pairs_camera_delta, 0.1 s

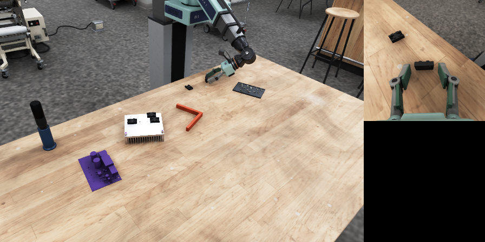R 148 -232 1465, -84 44 30, -3 -61 80, 56. Base. Camera 723, 4 -79 -61

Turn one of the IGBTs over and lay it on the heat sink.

position x=-1 y=-2 z=-1 rotation rx=+0.2 ry=+2.2 rz=-2.8
